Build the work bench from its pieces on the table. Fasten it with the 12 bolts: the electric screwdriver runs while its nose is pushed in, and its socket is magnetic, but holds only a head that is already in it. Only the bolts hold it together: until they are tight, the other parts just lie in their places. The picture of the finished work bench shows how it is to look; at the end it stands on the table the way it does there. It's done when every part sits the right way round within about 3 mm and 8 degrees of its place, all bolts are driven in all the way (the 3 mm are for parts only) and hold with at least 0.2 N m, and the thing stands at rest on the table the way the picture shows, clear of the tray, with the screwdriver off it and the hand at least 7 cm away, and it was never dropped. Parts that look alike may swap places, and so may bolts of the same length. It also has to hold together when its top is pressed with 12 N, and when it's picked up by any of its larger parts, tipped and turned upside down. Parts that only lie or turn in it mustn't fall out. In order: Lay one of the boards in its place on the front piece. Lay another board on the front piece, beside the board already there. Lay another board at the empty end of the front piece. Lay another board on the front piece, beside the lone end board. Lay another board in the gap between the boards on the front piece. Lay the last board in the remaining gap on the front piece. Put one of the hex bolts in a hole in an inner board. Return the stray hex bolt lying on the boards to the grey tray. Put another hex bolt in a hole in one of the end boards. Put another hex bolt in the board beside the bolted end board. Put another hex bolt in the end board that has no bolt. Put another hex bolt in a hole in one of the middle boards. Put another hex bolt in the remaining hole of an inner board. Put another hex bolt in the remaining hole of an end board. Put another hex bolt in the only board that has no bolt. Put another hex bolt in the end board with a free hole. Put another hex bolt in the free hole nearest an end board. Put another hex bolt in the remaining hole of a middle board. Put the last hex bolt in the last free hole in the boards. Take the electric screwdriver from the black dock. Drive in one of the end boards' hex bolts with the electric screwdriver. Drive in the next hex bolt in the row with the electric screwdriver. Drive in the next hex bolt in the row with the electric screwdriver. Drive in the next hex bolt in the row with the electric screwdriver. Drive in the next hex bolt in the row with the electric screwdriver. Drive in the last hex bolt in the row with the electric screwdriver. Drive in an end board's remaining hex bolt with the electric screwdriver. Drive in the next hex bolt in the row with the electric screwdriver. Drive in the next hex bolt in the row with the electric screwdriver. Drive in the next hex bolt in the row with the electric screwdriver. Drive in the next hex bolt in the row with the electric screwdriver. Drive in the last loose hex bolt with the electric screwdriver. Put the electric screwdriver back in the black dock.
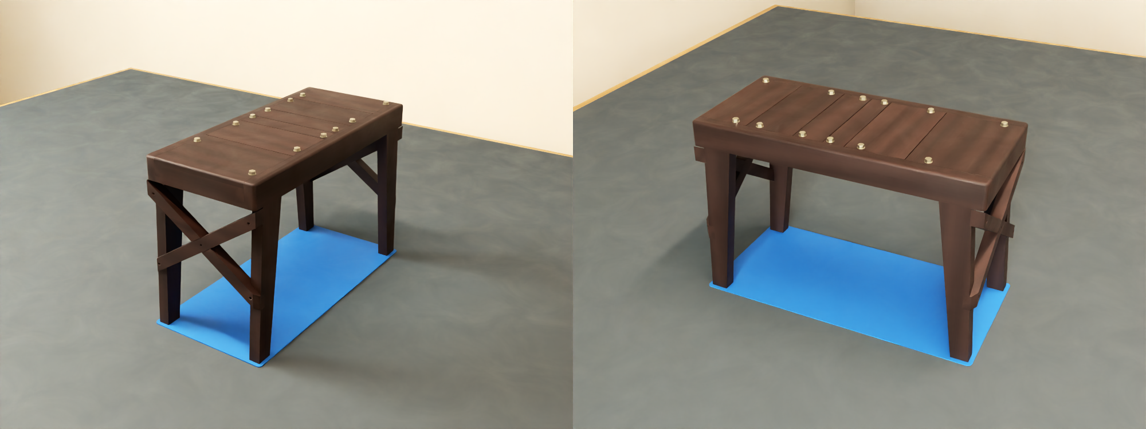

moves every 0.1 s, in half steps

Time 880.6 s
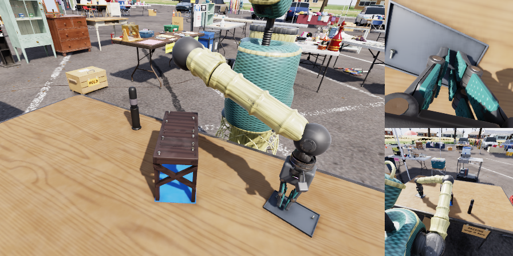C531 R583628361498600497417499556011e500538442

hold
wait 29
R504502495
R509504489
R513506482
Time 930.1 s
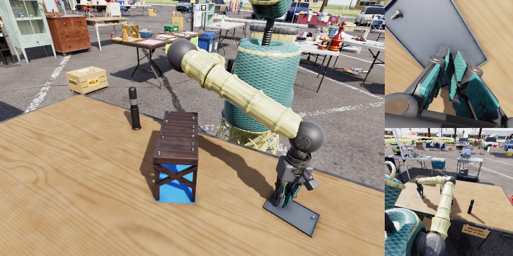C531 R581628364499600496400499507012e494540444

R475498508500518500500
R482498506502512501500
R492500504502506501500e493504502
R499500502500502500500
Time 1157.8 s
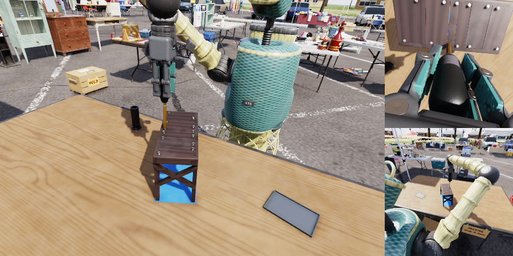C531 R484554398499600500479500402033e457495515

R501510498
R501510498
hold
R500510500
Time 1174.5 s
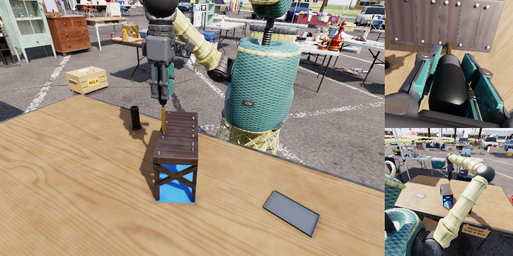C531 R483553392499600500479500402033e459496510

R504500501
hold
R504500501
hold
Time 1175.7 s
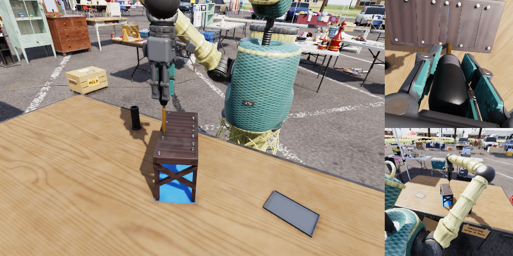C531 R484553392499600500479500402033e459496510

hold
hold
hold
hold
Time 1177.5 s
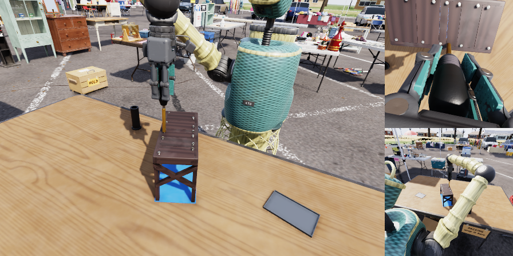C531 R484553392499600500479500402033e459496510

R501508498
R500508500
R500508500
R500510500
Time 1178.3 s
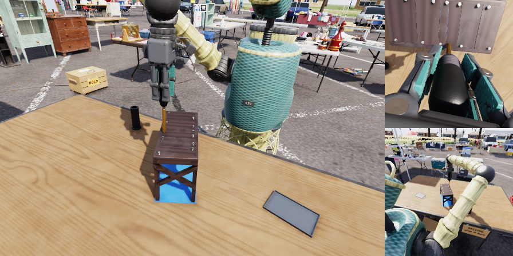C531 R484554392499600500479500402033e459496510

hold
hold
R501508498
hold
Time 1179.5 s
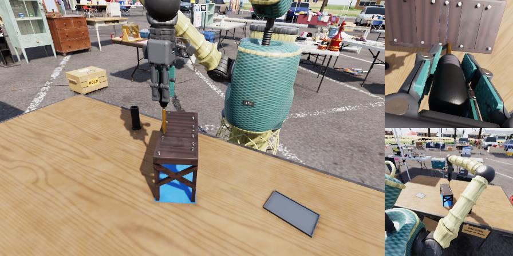C531 R484555392499600500479500402033e459496510

hold
R501508498
hold
hold
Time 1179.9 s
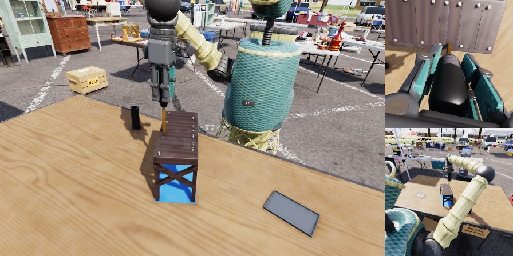C531 R484555392499600500479500402033e459496510

hold
R500510500
hold
hold
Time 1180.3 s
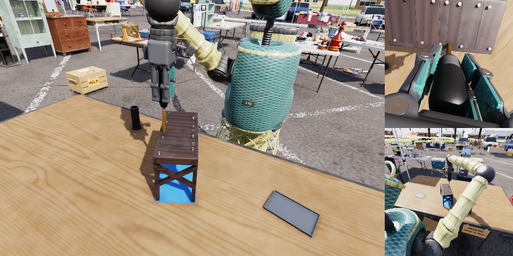C531 R484555392499600500479500402033e459496510

hold
hold
hold
hold
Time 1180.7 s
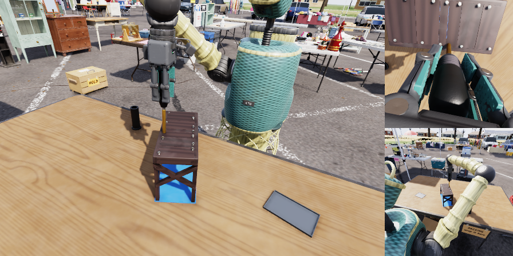C531 R484555392499600500479500402033e459496510

hold
hold
R501510498e491510498
hold
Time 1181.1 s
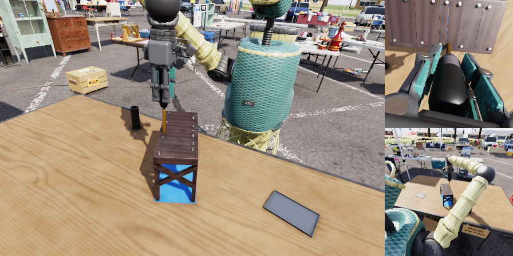C531 R484555392498600500479500402033e459496510

R498508499
hold
hold
hold
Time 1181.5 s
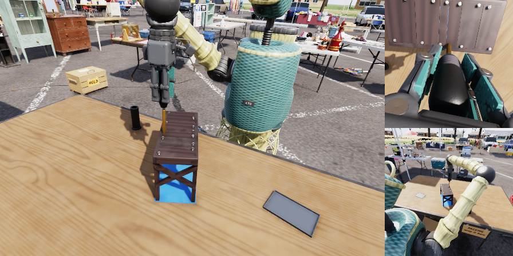C531 R484555392499600500479500402033e458497510

hold
R500510500
hold
hold
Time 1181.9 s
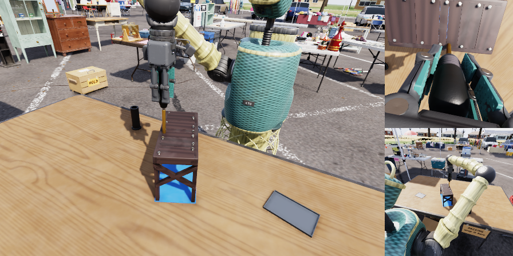C531 R484556392499600500479499402033e458497510

hold
hold
hold
hold
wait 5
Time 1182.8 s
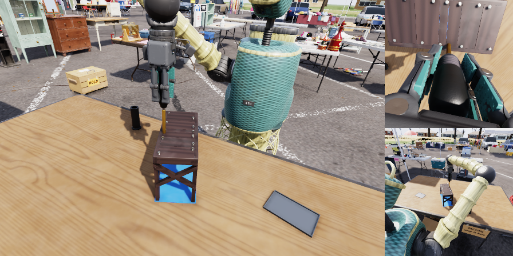C531 R484556392499600500479500402033e458497510

hold
hold
hold
hold
hold
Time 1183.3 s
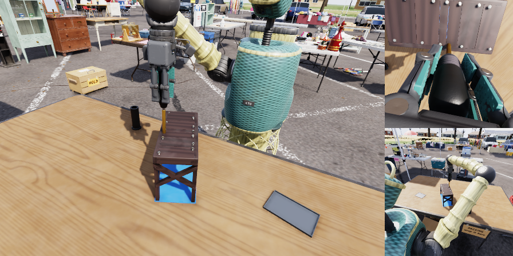C531 R484556392499600500479500402033e458497510

hold
hold
hold
hold
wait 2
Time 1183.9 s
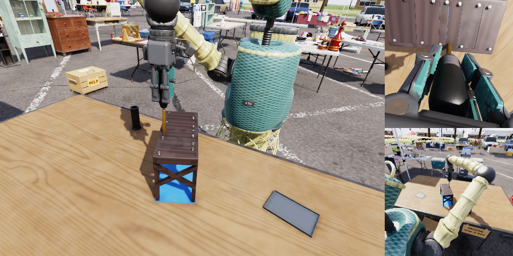C531 R484556392499600500479500402033e458497510

hold
hold
hold
hold
hold
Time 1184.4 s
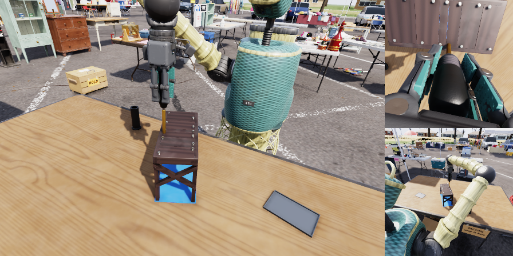C531 R484556392499600500479500402033e458497510

hold
hold
R501502498
R501494498
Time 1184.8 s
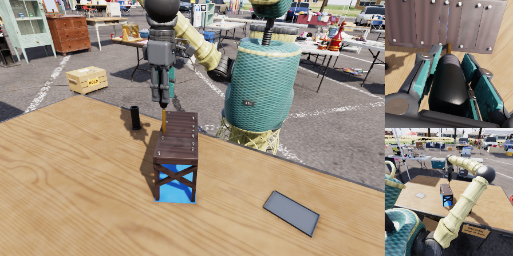C531 R484555392499600500479500402033e458497510

R501488498
R501482498
R501468498
R502466488
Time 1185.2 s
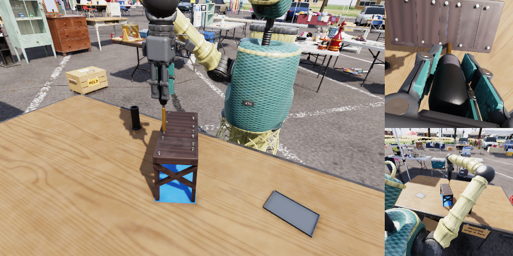C531 R484552392499600500479500402033e460495510

R503478469e513502472
R502496454
R499508463500500500500
R500508484
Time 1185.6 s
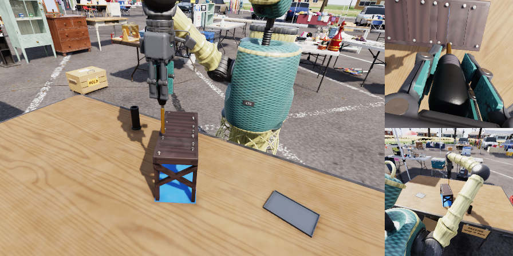C531 R484550384500600501479500402033e463496503

R500502497
hold
hold
hold
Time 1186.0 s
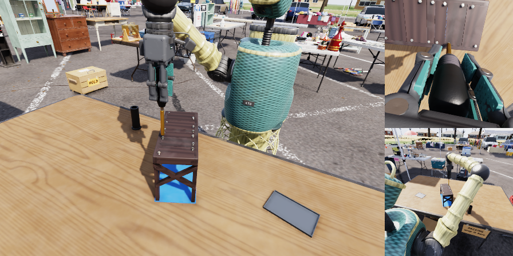C531 R484551384499600500479500402033e463496503

R502496501
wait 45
R500500500
R502506501
R502508501
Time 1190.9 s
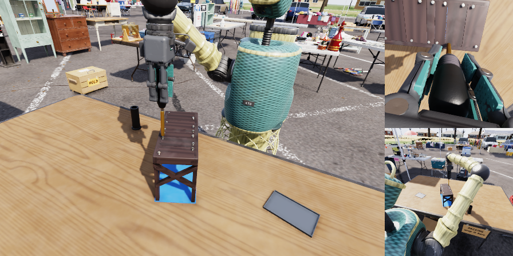C531 R484552384499600500479500402033e462496503

R502506501
R500504500
hold
R501500498
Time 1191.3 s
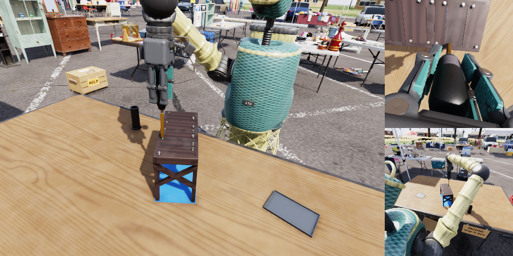C531 R484553384500600500479500402033e462497503

R503498497
R501500496
hold
R500502500
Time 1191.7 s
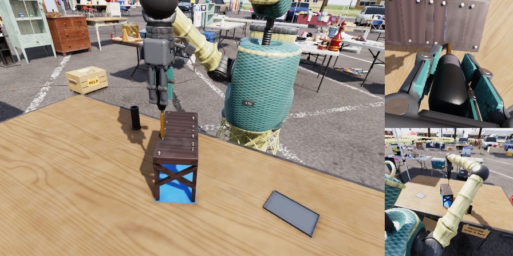C531 R484553383499600500479500402033e463497502

R502504501
R502506501
R502508501
R500508500
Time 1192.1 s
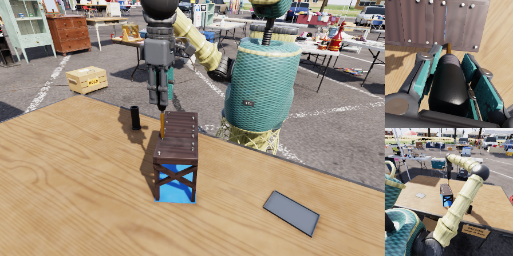C531 R484553384499600499479499402033e462497502

R500510500
R500512500
R500510500
R500510500
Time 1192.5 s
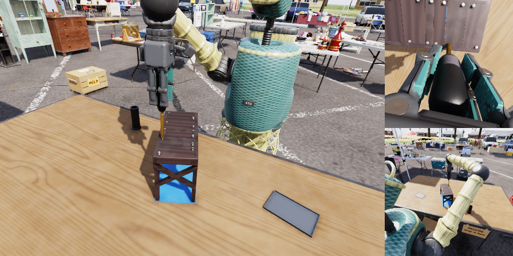C531 R484554384499600500479500402033e462497502

hold
R501510498
hold
hold
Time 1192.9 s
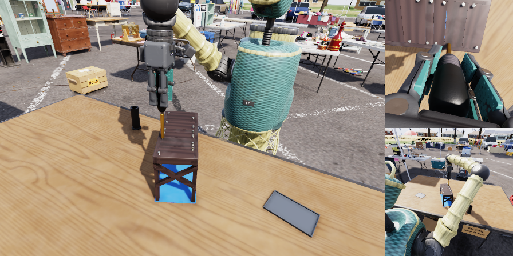C531 R484554384499600500479500402033e462497502

hold
hold
hold
hold
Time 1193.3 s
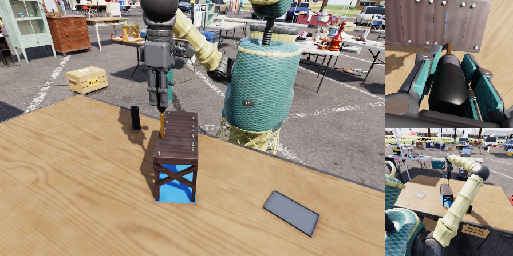C531 R484554384499600500479500402033e462497502

hold
R500510500
hold
hold
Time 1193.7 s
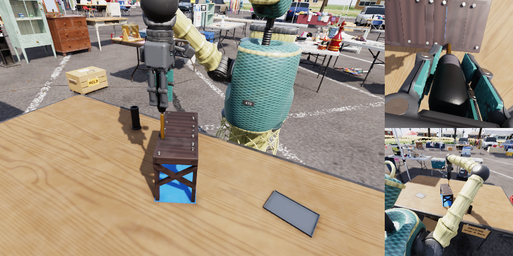C531 R484555384499600500479499402033e462497502

hold
hold
hold
hold
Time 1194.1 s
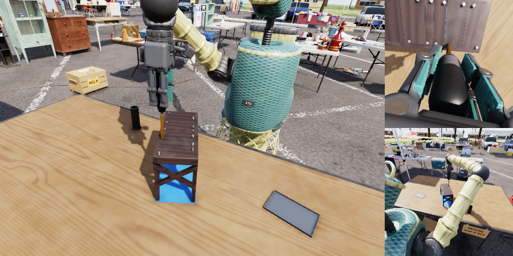C531 R484555384499600500479499402033e462497502

R501510498
hold
hold
hold
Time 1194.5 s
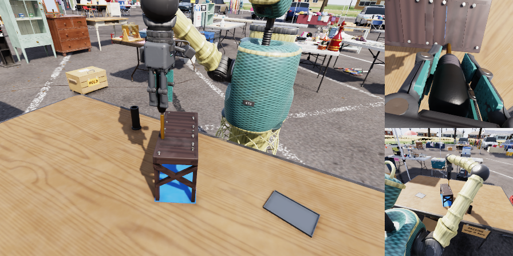C531 R484555384499600500479500402033e462497502

hold
hold
R501510498
hold
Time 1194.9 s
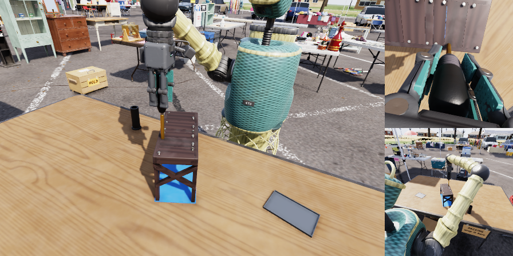C531 R484555384499600500479500402033e462497502

hold
Re493510499
hold
hold
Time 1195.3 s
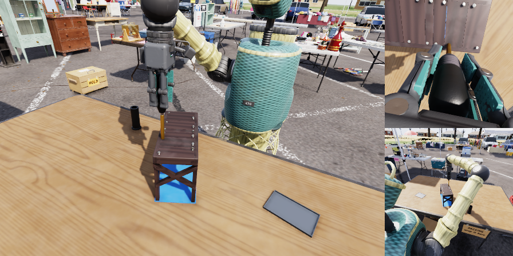C531 R484555384499600500479500402033e462498502

hold
R501510498
hold
hold
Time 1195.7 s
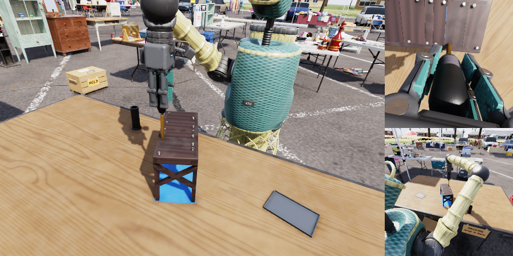C531 R484555384499600500479500402033e462498502

hold
hold
hold
hold
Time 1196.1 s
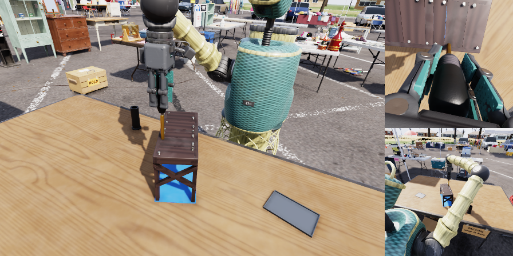C531 R484555384499600500479500402033e462498502

R500510500
hold
hold
R501510498
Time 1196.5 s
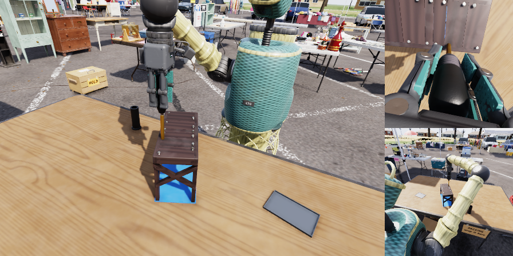C531 R484555384499600500479500402033e461498502

hold
hold
hold
hold
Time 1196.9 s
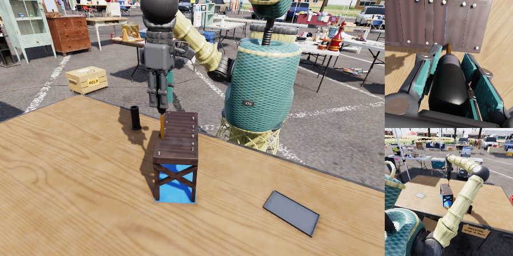C531 R484556384499600500479500402033e461498502

hold
hold
hold
hold
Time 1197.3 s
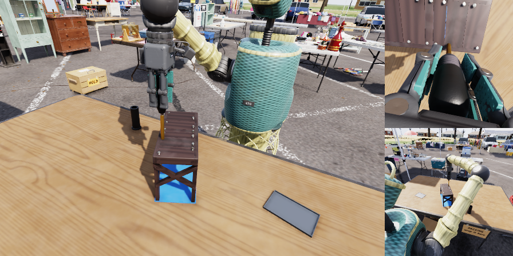C531 R484556384499600500479500402033e461498502

hold
hold
hold
hold
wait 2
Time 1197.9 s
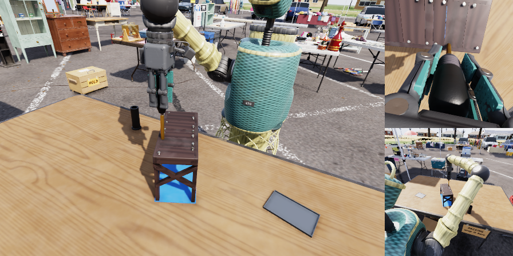C531 R484556384499600500479500402033e461498502

hold
hold
hold
hold
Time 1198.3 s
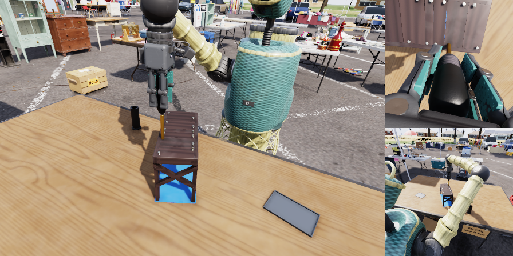C531 R484556384499600500479500402033e461498502

hold
hold
hold
hold
hold
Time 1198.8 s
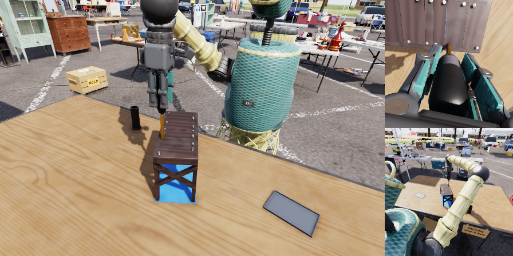C531 R484556384499600500479500402033e461498502

hold
hold
R501508498
R501502498
R501496498
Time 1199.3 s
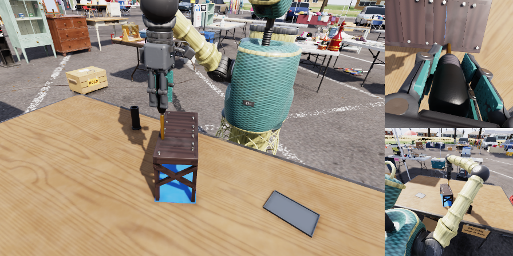C531 R484555384499600500479500402033e462498502

R500490500
R502486501
R502474501
R504468493
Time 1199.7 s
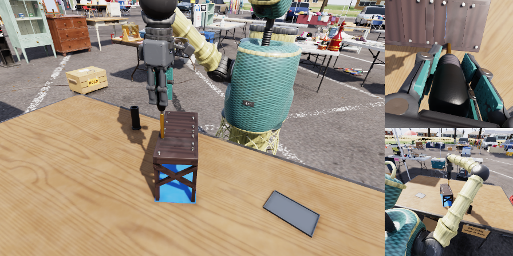C531 R483552384500600500479500402033e463497502

R502474476
R500486456e519508459
R500494440
R501498436
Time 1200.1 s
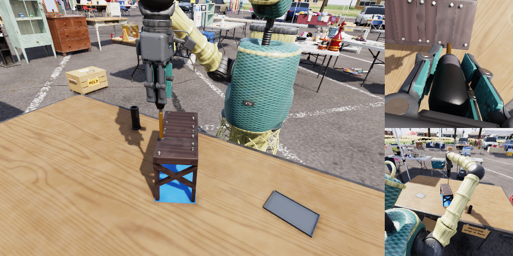C531 R483549375500600500479500402033e467498494

R503498440
R503500456e519516459
R499506476
R499508492
